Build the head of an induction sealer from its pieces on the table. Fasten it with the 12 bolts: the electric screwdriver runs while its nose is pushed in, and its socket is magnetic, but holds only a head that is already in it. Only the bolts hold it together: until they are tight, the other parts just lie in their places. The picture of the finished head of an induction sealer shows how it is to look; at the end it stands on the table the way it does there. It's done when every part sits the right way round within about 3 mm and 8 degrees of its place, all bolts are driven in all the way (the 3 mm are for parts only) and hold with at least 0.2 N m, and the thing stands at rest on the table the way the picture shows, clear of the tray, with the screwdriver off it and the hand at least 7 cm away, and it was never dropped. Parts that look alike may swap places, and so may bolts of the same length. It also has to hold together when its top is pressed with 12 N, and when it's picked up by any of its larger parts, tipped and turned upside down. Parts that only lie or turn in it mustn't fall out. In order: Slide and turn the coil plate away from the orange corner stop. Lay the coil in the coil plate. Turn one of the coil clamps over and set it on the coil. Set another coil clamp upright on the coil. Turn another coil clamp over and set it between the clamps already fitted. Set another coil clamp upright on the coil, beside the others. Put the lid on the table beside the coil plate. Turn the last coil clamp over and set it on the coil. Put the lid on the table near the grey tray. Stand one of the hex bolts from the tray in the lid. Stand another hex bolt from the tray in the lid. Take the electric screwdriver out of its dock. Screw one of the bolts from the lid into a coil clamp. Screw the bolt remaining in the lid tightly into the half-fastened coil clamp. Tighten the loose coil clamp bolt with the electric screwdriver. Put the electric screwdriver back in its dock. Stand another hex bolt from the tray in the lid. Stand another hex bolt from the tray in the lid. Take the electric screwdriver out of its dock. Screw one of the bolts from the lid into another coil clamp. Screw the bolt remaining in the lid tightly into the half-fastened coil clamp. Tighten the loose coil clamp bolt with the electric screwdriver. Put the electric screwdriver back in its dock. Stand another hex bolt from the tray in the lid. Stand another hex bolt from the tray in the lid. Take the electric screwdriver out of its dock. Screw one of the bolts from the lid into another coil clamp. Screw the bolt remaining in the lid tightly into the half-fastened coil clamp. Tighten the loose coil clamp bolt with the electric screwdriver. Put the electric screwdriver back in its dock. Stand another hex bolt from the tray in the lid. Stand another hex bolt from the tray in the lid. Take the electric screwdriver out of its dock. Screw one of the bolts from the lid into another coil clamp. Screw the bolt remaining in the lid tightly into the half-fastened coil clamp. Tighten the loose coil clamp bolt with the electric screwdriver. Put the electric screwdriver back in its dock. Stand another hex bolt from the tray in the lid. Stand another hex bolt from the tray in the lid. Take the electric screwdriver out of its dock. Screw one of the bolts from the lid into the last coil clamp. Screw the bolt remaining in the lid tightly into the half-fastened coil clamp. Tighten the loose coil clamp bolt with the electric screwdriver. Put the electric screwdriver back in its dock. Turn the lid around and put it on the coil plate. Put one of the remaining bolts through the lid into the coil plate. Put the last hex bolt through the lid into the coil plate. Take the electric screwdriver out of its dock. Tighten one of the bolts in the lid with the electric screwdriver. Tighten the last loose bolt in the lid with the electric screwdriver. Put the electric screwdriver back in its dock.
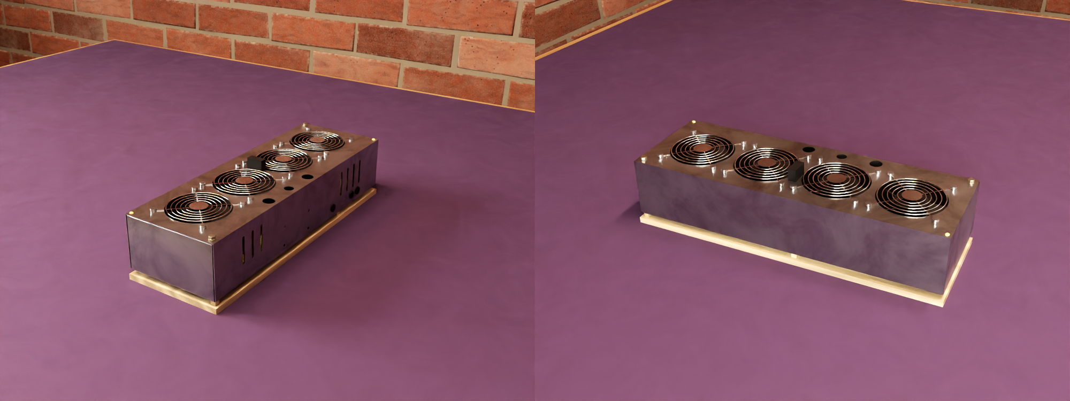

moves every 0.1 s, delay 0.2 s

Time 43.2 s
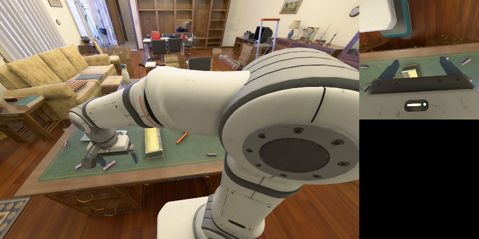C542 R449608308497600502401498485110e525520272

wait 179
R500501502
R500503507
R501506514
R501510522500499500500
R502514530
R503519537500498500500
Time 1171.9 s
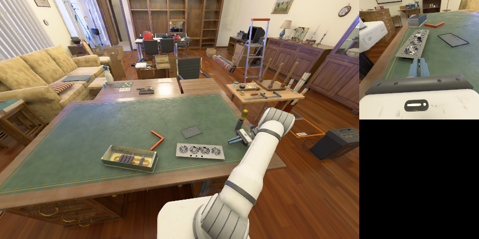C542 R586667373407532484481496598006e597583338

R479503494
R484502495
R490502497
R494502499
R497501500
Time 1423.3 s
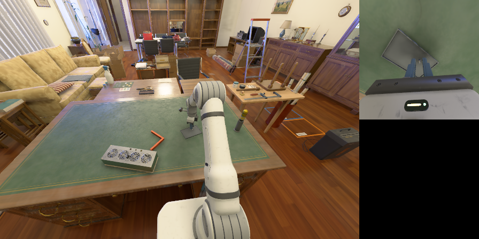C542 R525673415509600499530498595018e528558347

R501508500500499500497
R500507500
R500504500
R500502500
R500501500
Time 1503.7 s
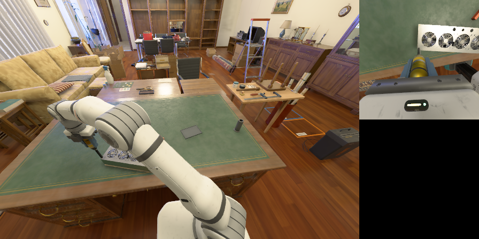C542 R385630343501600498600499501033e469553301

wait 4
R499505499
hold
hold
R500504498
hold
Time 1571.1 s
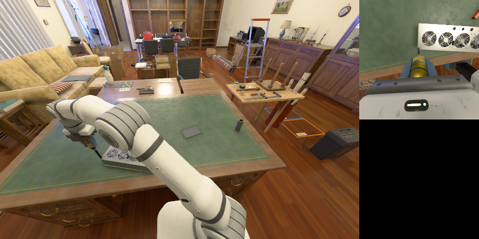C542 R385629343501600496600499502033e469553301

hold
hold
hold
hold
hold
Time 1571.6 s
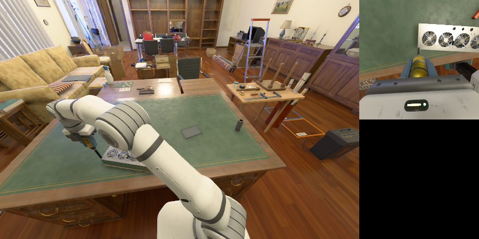C542 R385629343501600496600499502033e469553301

R500497500
R500495500
R500494499
R500492497
R501491495
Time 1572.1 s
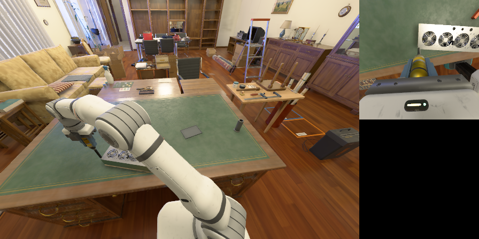C542 R385627343501600496600499502033e469553301

R501493495
R500495496
hold
R500498499
hold
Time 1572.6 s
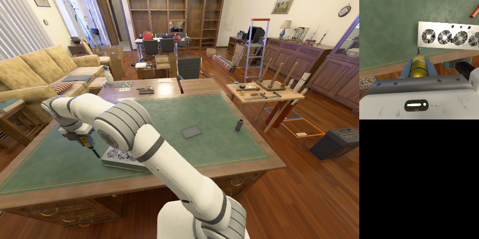C542 R385625341501600496600499502033e470551300

hold
hold
hold
hold
hold
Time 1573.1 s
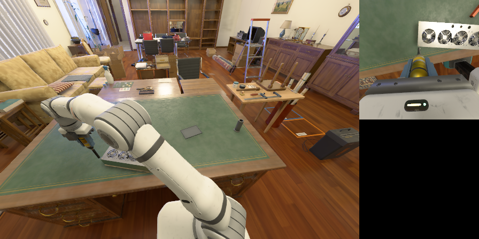C542 R385625340501600496600499502033e470551300

hold
hold
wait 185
R500499499
R499499496
R499499492
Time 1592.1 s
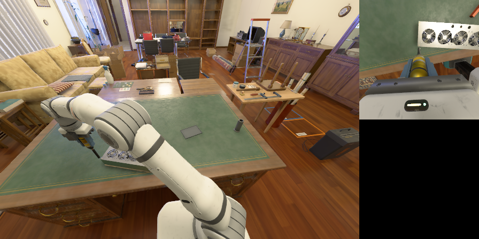C542 R385625340501600496600499502033e470551300

R499502489
R499507488
R499514492
R500519497
R500522499
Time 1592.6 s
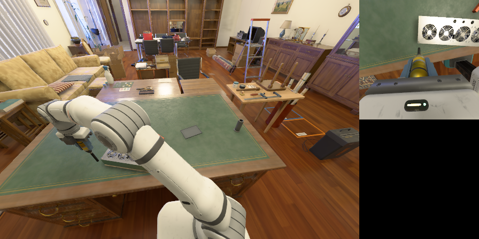C542 R384628336501600496600499502033e469551298

R499522499
R500522499
R501521500
R501516500
R500511500
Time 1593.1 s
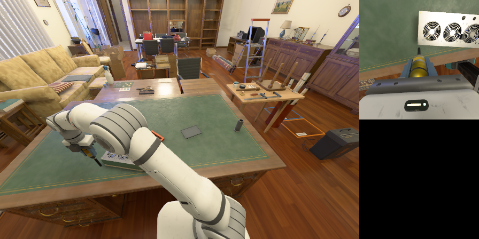C542 R384640335501600496600499501033e467553299

hold
hold
hold
hold
hold
hold
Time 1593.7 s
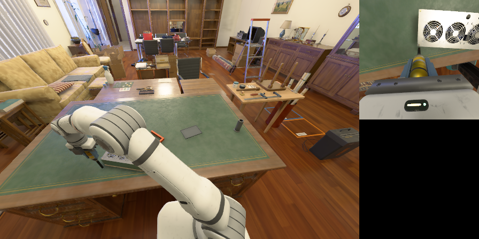C542 R384644335501600496600499501033e466554299

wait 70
R500497500
R500493500
R500487500
R501480500
R501474501
R501472501
R501473501
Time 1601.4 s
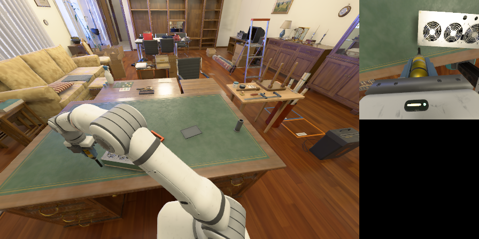C542 R384639335501600496600499501033e467553299

R500477503
R500482507
R501491513
R501498515
R501502513
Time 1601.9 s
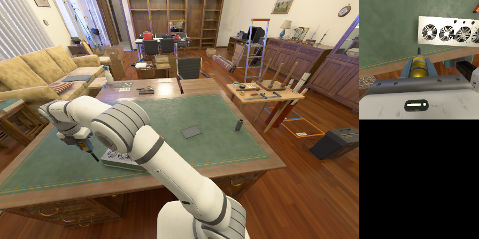C542 R384626337501600496600499502033e470551299

R501504509
R500504504
R500502501
hold
hold
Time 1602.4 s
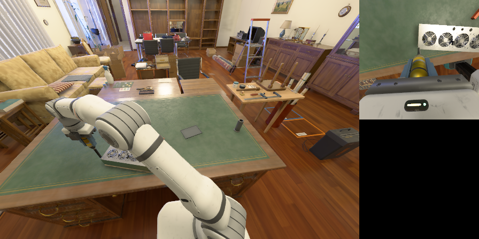C542 R385628343501600496600499502033e469553302

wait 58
R500499499
R500500499
hold
R499500500
R499500500
R500500500
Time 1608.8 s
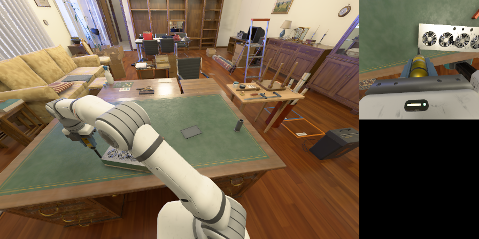C542 R385628343501600496600499502033e469553302

R501500500
R501500500
hold
R500500499
hold
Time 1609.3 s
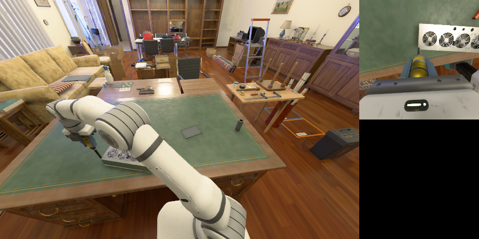C542 R384629343501600496600499502033e468553302

R500501500
R500499500
hold
hold
hold
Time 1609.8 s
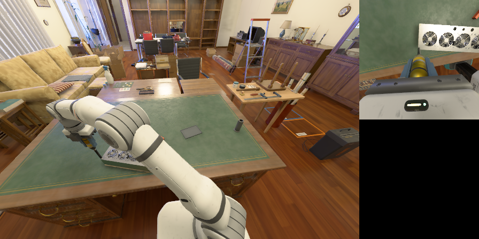C542 R384629343501600496600499502033e468553302

hold
hold
hold
hold
hold
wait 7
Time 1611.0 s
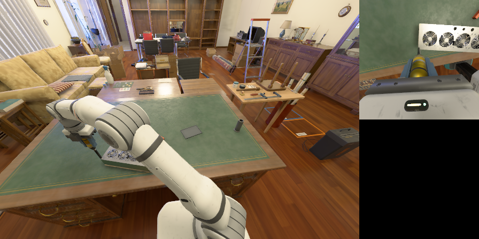C542 R384629343501600496600499502033e468553302

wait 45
R500500500
hold
hold
hold
R501500500
hold
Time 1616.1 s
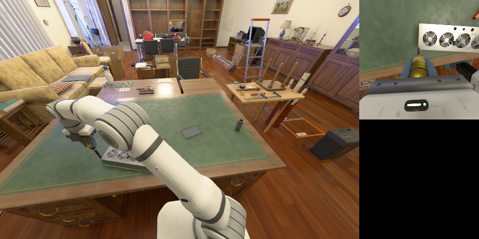C542 R384629343501600496600499502033e468553302

hold
R501500500
R501499500
R501499500
R501499500
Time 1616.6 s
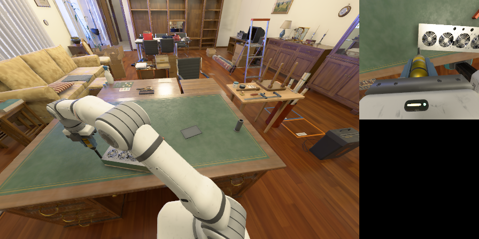C542 R385629343501600496600499502033e469553302

hold
hold
hold
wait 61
R500501500
R500503500
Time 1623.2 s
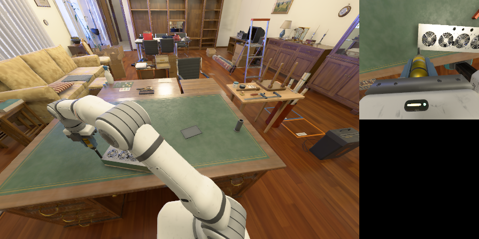C542 R385629343501600496600499502033e469553302

R500505500
hold
hold
hold
hold
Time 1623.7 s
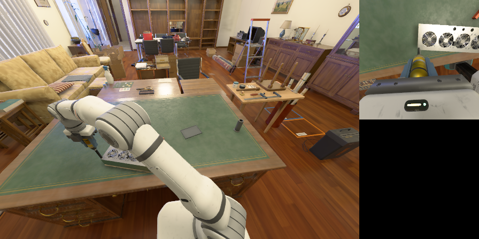C542 R385630343501600496600499502033e469553302

hold
R500503500
hold
R500503500
R500504500
hold
R500503500
hold
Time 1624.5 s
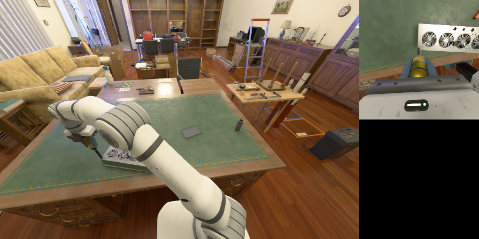C542 R385630343501600496600499502033e468553302

hold
R500504500
hold
hold
hold
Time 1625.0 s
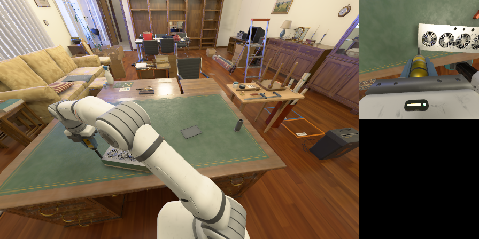C542 R385631343501600496600499502033e468553302

hold
hold
hold
R500504500
hold
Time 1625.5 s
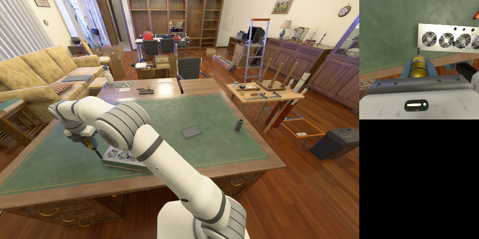C542 R385631343501600496600499502033e468553302

hold
hold
hold
hold
hold
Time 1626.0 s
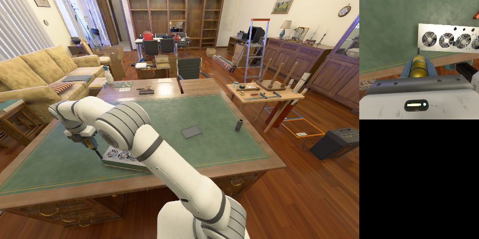C542 R385631343501600496600499502033e468553302

hold
hold
R500503500
hold
R500504500
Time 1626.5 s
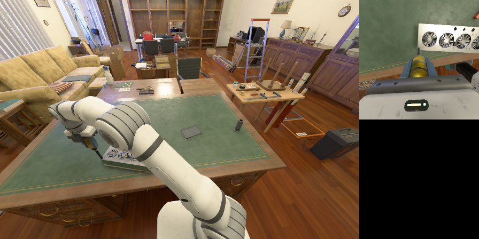C542 R385631343501600496600499502033e468553302

hold
hold
hold
R500504500
hold
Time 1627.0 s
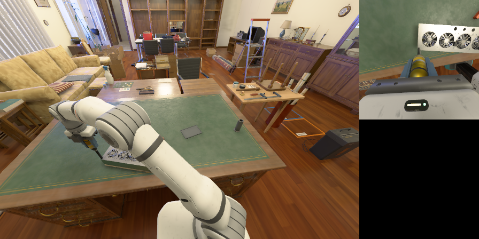C542 R385631343501600496600499502033e468553302

hold
hold
R500504500
hold
hold
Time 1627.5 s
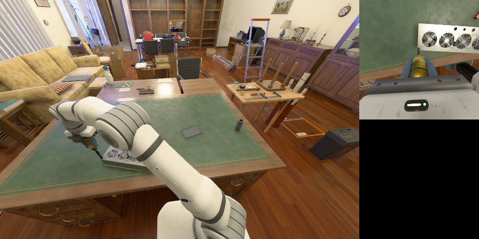C542 R385631343501600496600499502033e468553302

hold
hold
R500504500
hold
hold
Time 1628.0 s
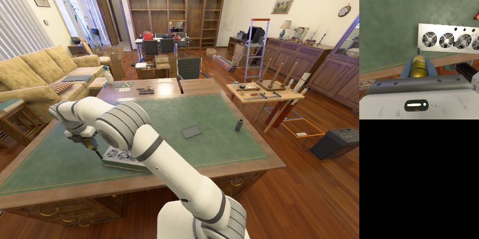C542 R385631343501600496600499502033e468553302

hold
hold
hold
R500504500
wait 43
R500503500
R500500500
R500498500
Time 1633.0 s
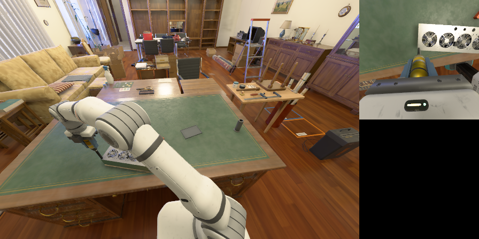C542 R385632343501600496600499502033e468553302

R500497500
R501496500
R501495500
R501494500
hold
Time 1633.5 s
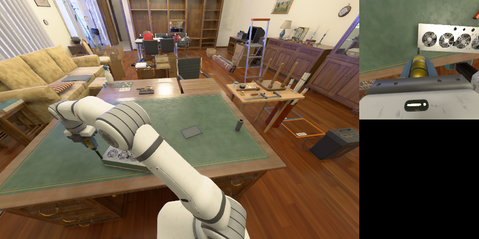C542 R385631343501600496600499502033e469553302

R500498500
hold
hold
hold
hold
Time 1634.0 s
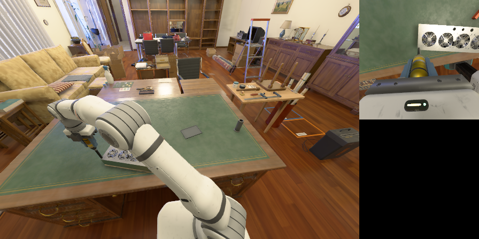C542 R385630343501600496600499502033e469553302

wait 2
R500498500
R500495500
R502492502500502500500
R505489508500504500500
R509489517500507500500
R513490526500511500500
R518492533500515500500
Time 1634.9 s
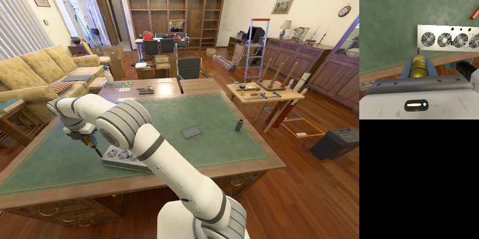C542 R386626346501600496600499497033e470552303

R524495539501517500500
R528498542501519500500
R531497542500519500500
R532496541500519500500
R533496540500519500500
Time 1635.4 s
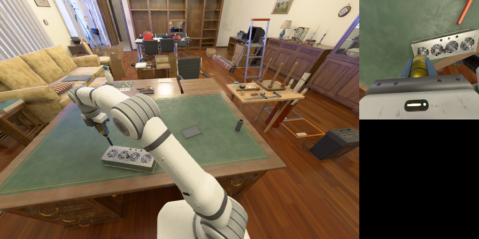C542 R397624364500600496596499471033e475552310

R534497538501520500500
R535497537501520500500
R536496535500519500500
R538496534500519499500
R539497534500519499500
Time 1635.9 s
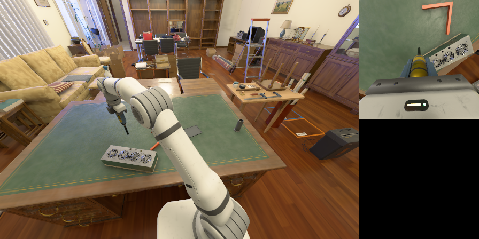C542 R417622389498600497576500435033e485552321

R539497533500519500500
R539497531501519500500
R540497529501519500500
R541496528500519500500
R543496528500519500500
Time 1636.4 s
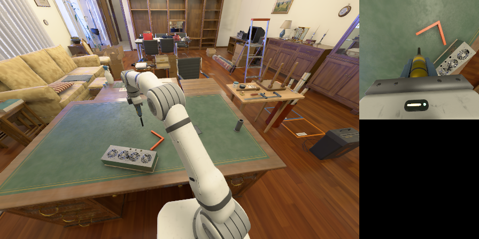C542 R437621406497600497552499414033e492552328

R544496527500519500500
R546497524500519500500
R547497523500519499500
R547497522501519499500
R547497520501519500500
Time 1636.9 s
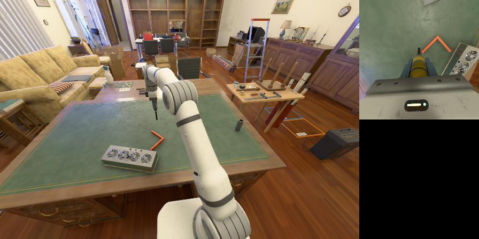C542 R462620421496600498518499402033e503553335

R548497517500519500500
R548496516500519500500
R548497514500519500500
R549497513500519500500
R550497512500519500500
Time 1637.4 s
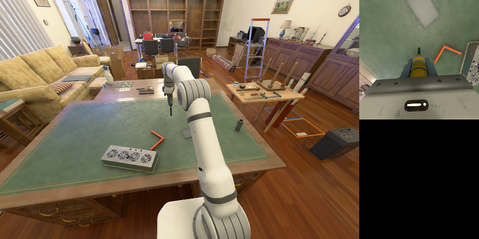C542 R488619432496600500482499402033e514554340

R550497510500519499500
R551495507500519499500
R551494506501519500500
R552496505501519500500
R552498504500519500500
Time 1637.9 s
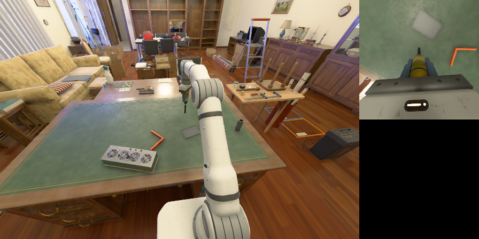C542 R520617438496600501445499416033e529554343

R551498502500519500500
R551497500500519500500
R552496497500519500500
R552496495500519500500
R551496494500518499500
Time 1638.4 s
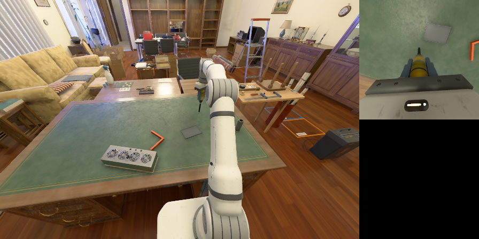C542 R545617439496600503421499439033e539555344

R550496493500518499500
R551496492500519500500
R552496491500519500500
R550496489500519500500
R548496487500519500500
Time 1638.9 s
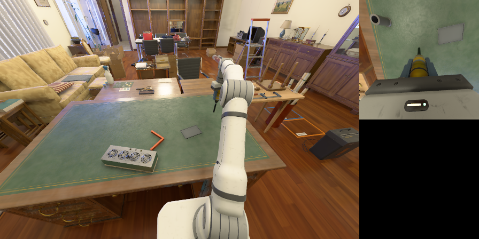C542 R577615434497600504404498473033e554556342

R549496485500519500500
R549497483500519500500
R548499481500518500500
R545499480500517500500
R539498481500516500500
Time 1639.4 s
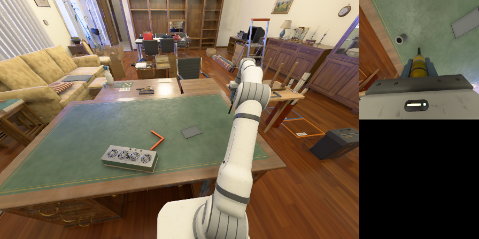C542 R604614426498600505400498509033e566557339

R530497484500513500500
R520497489500509499500
R512498493500505499500
R506499496
hold
